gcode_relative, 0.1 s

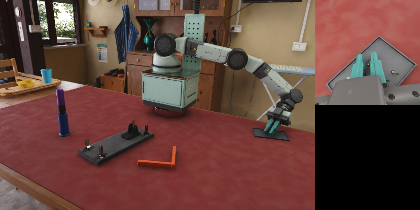R 14 533 782, 74 -27 -61, -34 -94 1, 14. Camera 1125 572 1240, -82 -47 -33, -51 86 2

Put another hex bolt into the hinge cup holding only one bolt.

G91 G1 X0.0 Y0.0 Z0.0 A0.0 B0.0 C0.0 S0.0
